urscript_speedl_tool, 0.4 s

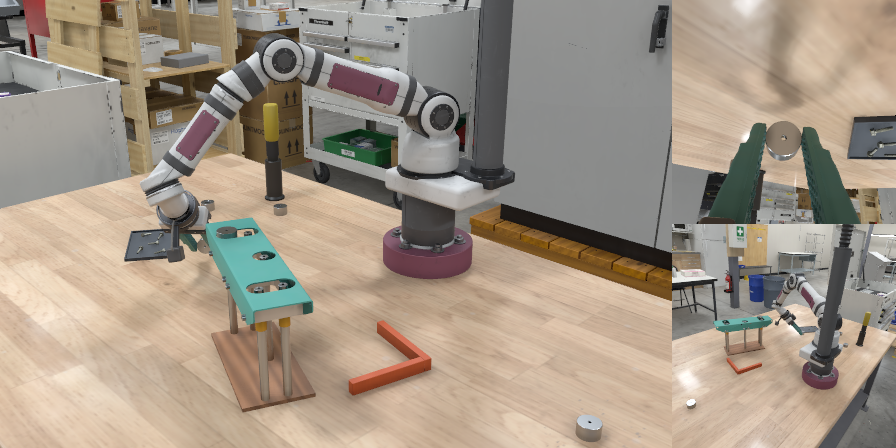R -262 561 1332, 11 72 69, -99 1 14, 30. Camera 600, -1 36 93, 100 2 0

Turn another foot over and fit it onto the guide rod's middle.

speedl(in_tool([-0.035, -0.061, -0.185, 0.21, 0.41, -0.23]), a=5)
rq_move(255)
